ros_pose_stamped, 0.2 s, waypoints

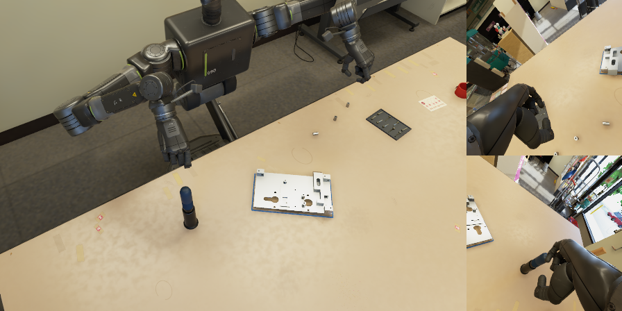R 438 -339 234, 0 1 -100, 98 -18 0, 16, tips 17 25 106, 17 69 108, 6 43 74, -10 40 66, -21 39 60. L 443 324 238, 0 1 -100, -98 -17 0, 12, tips 18 -28 106, 18 -66 108, 6 -44 74, -10 -40 66, -22 -39 59. Base. Camera 1079 -581 1057, -54 35 -77, 54 84 0
right_pose: {position: {x: 0.4378, y: -0.3391, z: 0.2340}, orientation: {x: -0.767, y: -0.642, z: -0.003, w: 0.001}}
right_gripper: {position: 0.0161}
right_thumb: {thumb_x: 0.0167, thumb_y: 0.0250, thumb_z: 0.1064}
right_index: {index_x: 0.0171, index_y: 0.0691, index_z: 0.1079}
right_middle: {middle_x: 0.0060, middle_y: 0.0432, middle_z: 0.0740}
right_ring: {ring_x: -0.0102, ring_y: 0.0400, ring_z: 0.0660}
right_little: {little_x: -0.0214, little_y: 0.0390, little_z: 0.0595}
left_pose: {position: {x: 0.4433, y: 0.3240, z: 0.2382}, orientation: {x: -0.766, y: 0.643, z: 0.004, w: 0.003}}
left_gripper: {position: 0.0124}
left_thumb: {thumb_x: 0.0176, thumb_y: -0.0276, thumb_z: 0.1062}
left_index: {index_x: 0.0176, index_y: -0.0663, index_z: 0.1081}
left_middle: {middle_x: 0.0064, middle_y: -0.0438, middle_z: 0.0741}
left_ring: {ring_x: -0.0100, ring_y: -0.0401, ring_z: 0.0657}
left_little: {little_x: -0.0215, little_y: -0.0387, little_z: 0.0594}
base: {forward: 0.0000, left: 0.0000, turn_left: 0.000}

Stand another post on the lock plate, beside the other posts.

right_pose: {position: {x: 0.4365, y: -0.3334, z: 0.2366}, orientation: {x: -0.763, y: -0.646, z: -0.002, w: -0.001}}
right_thumb: {thumb_x: 0.0167, thumb_y: 0.0251, thumb_z: 0.1064}
right_index: {index_x: 0.0168, index_y: 0.0697, index_z: 0.1076}
right_middle: {middle_x: 0.0057, middle_y: 0.0433, middle_z: 0.0737}
right_ring: {ring_x: -0.0103, ring_y: 0.0403, ring_z: 0.0653}
right_little: {little_x: -0.0212, little_y: 0.0392, little_z: 0.0591}
left_pose: {position: {x: 0.4420, y: 0.3299, z: 0.2368}, orientation: {x: -0.764, y: 0.645, z: 0.002, w: 0.003}}
left_gripper: {position: 0.0121}
left_thumb: {thumb_x: 0.0176, thumb_y: -0.0278, thumb_z: 0.1062}
left_index: {index_x: 0.0176, index_y: -0.0661, index_z: 0.1080}
left_middle: {middle_x: 0.0064, middle_y: -0.0436, middle_z: 0.0737}
left_ring: {ring_x: -0.0100, ring_y: -0.0401, ring_z: 0.0654}
left_little: {little_x: -0.0214, little_y: -0.0387, little_z: 0.0594}
base: {forward: -0.0091, left: 0.0405, turn_left: 0.000}
